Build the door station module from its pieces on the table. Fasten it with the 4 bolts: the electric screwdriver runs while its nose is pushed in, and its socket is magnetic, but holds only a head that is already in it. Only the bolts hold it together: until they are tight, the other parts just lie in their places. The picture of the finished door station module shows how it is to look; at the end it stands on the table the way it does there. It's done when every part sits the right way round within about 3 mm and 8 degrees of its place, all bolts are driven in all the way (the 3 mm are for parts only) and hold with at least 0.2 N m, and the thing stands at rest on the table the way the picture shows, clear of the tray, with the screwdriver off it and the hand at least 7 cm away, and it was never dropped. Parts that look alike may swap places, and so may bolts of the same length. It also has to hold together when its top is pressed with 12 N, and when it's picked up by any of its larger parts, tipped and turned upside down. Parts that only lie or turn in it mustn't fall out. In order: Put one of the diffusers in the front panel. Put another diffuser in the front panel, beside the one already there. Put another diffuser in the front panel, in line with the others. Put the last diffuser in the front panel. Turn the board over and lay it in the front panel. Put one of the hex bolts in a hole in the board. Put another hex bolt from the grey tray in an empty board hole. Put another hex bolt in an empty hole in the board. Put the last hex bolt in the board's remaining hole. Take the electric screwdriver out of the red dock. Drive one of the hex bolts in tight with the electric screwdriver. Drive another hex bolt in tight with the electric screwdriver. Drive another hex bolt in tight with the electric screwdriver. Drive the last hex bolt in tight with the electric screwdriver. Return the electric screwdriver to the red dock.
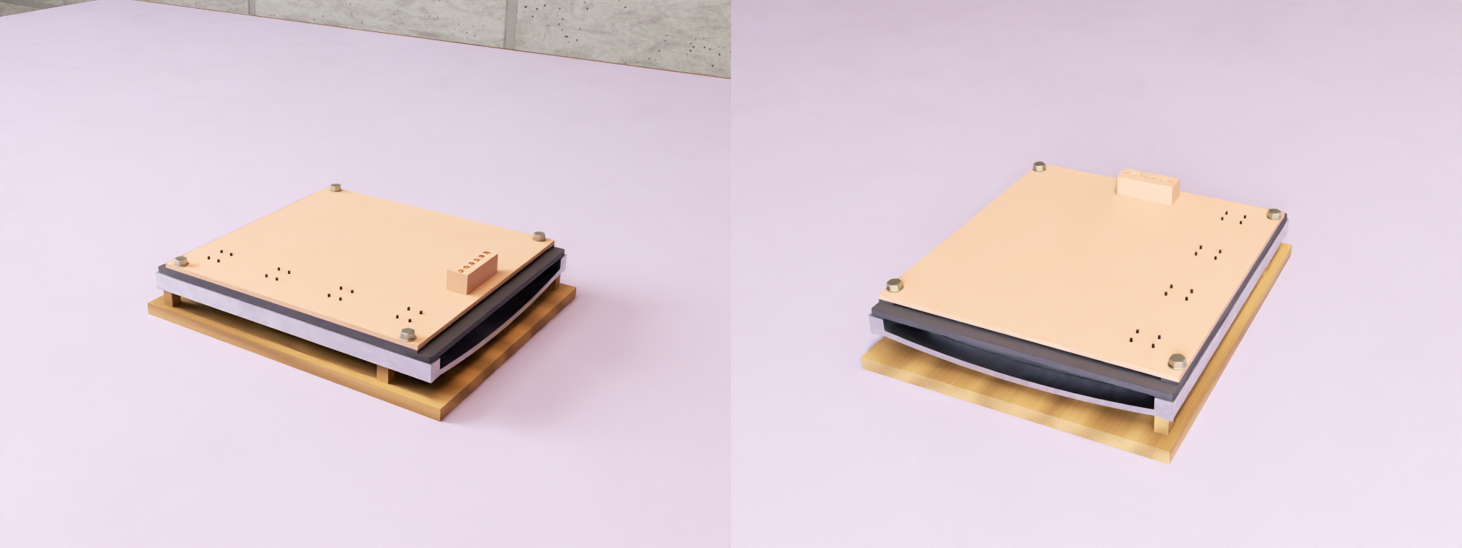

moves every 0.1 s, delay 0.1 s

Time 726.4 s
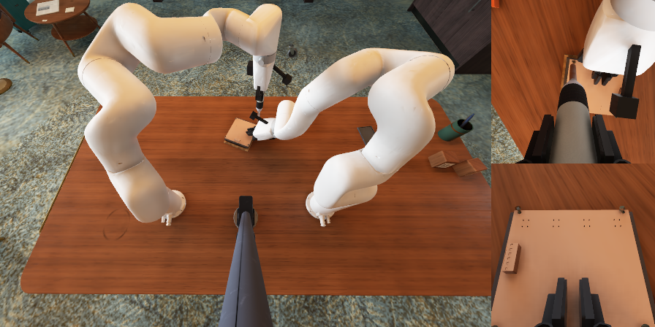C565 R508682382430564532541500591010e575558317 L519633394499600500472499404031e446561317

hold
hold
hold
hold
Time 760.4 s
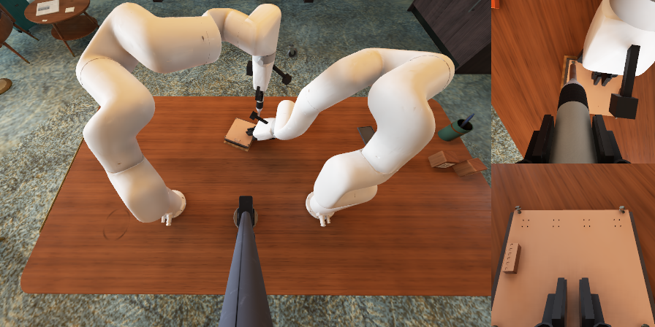C565 R508682382430564532541500591010e575558317 L519633393500600499472500404031e445561317

hold
hold
hold
hold
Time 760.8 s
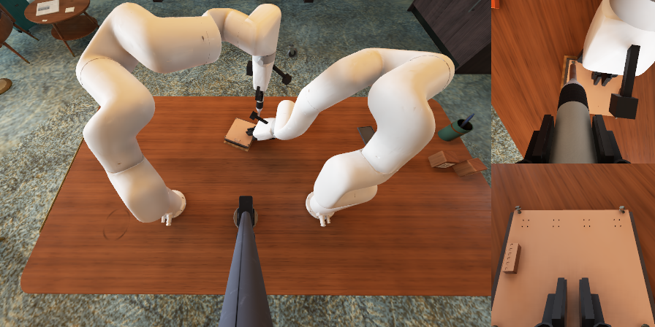C565 R508682382430564532541500591010e575558317 L519633393500600499472500404031e445561317

hold
hold
hold
hold
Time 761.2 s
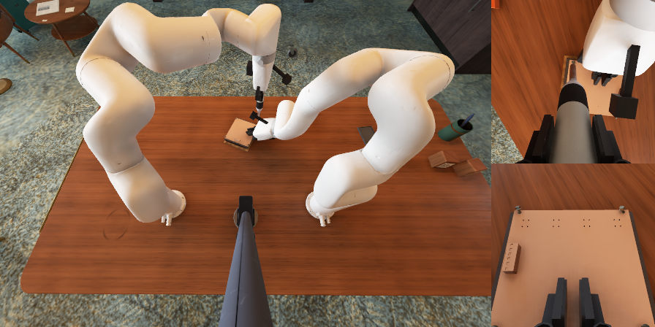C565 R508682382430564532541500591010e575558317 L519633393500600499472500404031e445561317

hold
hold
hold
hold
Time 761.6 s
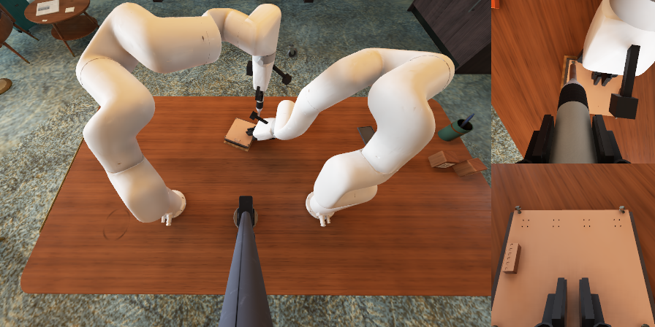C565 R508682382430564532541500591010e575558317 L519633393500600499472500404031e445561317

hold
hold
hold
hold
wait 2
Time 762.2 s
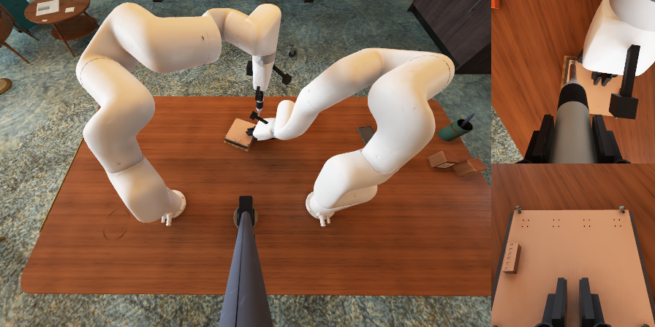C565 R508682382430564532541500591010e575558317 L519633393500600499472500404031e445561317

hold
hold
hold
hold
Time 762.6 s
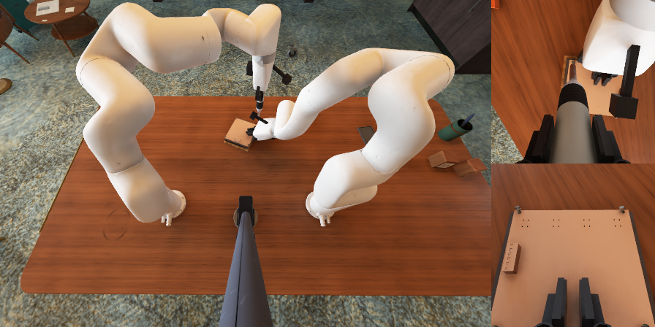C565 R508682382430564532541500591010e575558317 L519633393500600499472500404031e445561317

hold
hold
hold
hold
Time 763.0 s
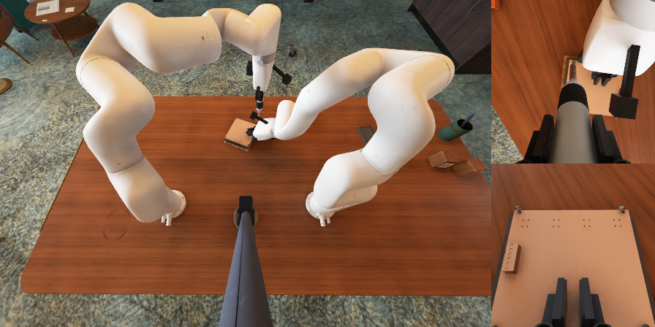C565 R508682382430564532541500591010e575558317 L519633393500600499472500404031e445561317

hold
hold
hold
hold
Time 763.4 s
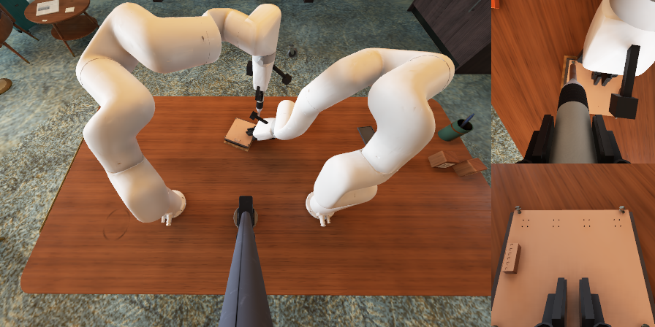C565 R508682382430564532541500591010e575558317 L519633393500600499472500404031e445561317

hold
hold
hold
hold
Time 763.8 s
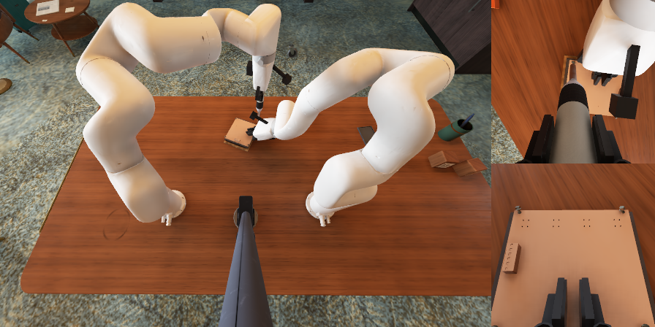C565 R508682382430564532541500591010e575558317 L519633393500600499472500404031e445561317

hold
hold
hold
hold
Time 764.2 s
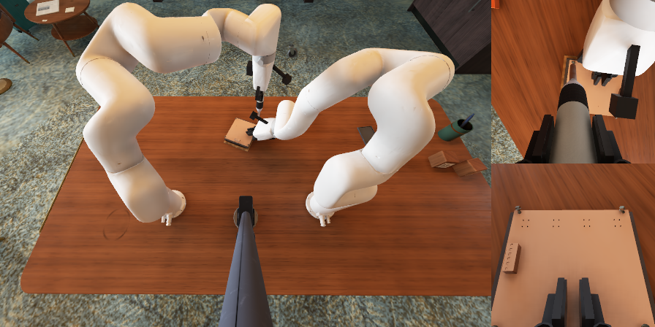C565 R508682382430564532541500591010e575558317 L519633393500600499472500404031e445561317

hold
hold
hold
hold
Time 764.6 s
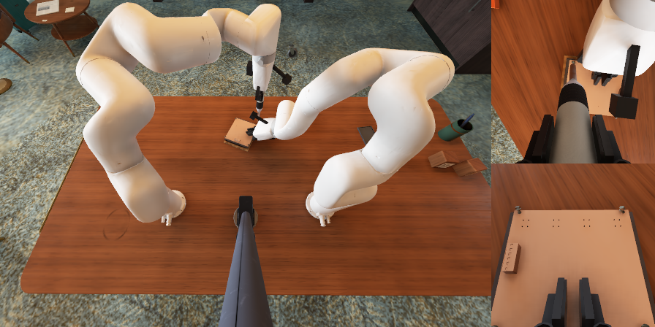C565 R508682382430564532541500591010e575558317 L519633393500600499472500404031e445561317

hold
hold
hold
hold
